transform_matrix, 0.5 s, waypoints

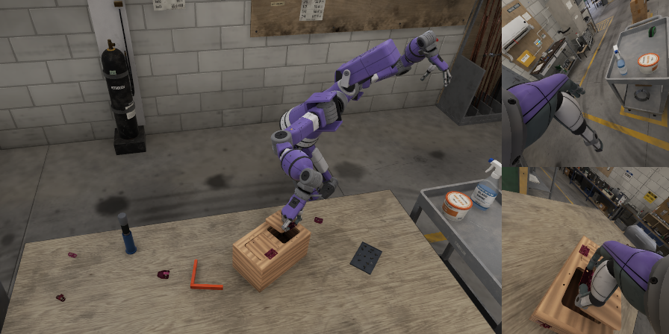R 205 -785 201, 3 -4 -100, -27 -96 3, 21, tips 17 22 107, 17 72 108, 6 44 66, -10 42 58. L 464 283 479, 0 1 -100, -100 0 0, 96, tips 15 12 123, 21 -106 124, 4 -106 125, -13 -107 122. Base. Camera 570 -1772 1386, -38 66 -64, 85 52 3
right matrix: 0.964 -0.266 0.026 0.205 -0.265 -0.964 -0.035 -0.785 0.035 0.027 -0.999 0.201; gripper: 0.021; thumb: 0.017 0.022 0.107; index: 0.017 0.072 0.108; middle: 0.006 0.044 0.066; ring: -0.010 0.042 0.058
left matrix: 0.000 -1.000 -0.001 0.464 -1.000 0.000 0.007 0.283 -0.007 0.001 -1.000 0.479; gripper: 0.096; thumb: 0.015 0.012 0.123; index: 0.021 -0.106 0.124; middle: 0.004 -0.106 0.125; ring: -0.013 -0.107 0.122
base: 0.000 0.000 0.000

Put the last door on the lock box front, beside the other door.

right matrix: 0.964 -0.266 0.027 0.203 -0.265 -0.964 -0.032 -0.786 0.034 0.024 -0.999 0.200; gripper: 0.007; thumb: 0.017 0.027 0.105; index: 0.017 0.067 0.106; ring: -0.010 0.042 0.057
left matrix: 0.000 -1.000 0.002 0.462 -1.000 0.000 0.009 0.281 -0.009 -0.002 -1.000 0.480
base: -0.001 0.000 0.000
